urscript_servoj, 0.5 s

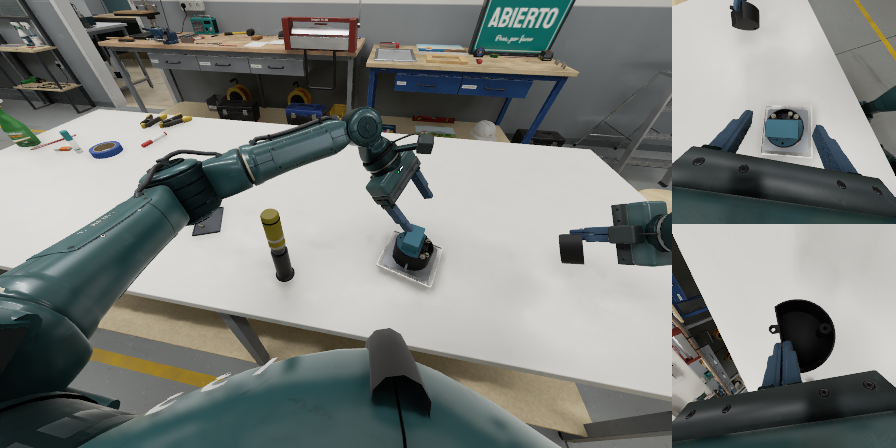R joints 59 77 -67 87 -82 43 75, 554 -444 141, 61 27 -75, -73 -19 -66, 1. L joints 76 15 -73 76 98 -67 -66, 513 -83 192, -4 -64 -77, -87 41 -29, 84. Torso joints 361. Base. Camera 109 15 531, 69 13 -71, 18 -98 0
servoj([1.0317, 1.3404, -1.1663, 1.5131, -1.4270, 0.7489, 1.3042]) # right
rq_move(254) # right
servoj([1.3333, 0.2594, -1.2786, 1.3238, 1.7092, -1.1729, -1.1538]) # left
rq_move(60) # left
set_torso([0.361])
set_base([0.000, 0.000, 0.0000])

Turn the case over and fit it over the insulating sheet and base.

servoj([0.8730, 1.4114, -1.0710, 1.6870, -0.7402, 0.6296, 1.1638]) # right
rq_move(255) # right
servoj([1.2452, 0.0746, -1.2289, 1.2564, 1.6703, -0.9103, -1.2922]) # left
set_torso([0.360])
